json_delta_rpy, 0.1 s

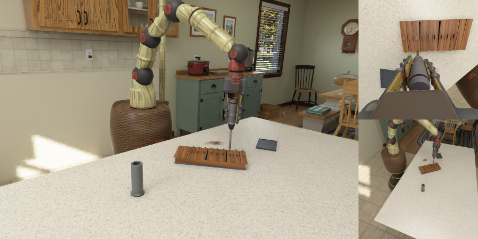R 654 69 185, -3 1 -100, -78 -63 2, 32. Base. Camera 1313 -823 474, -72 63 -27, 66 76 2

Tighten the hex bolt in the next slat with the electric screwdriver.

{"arm": {"grip": 0.00}}
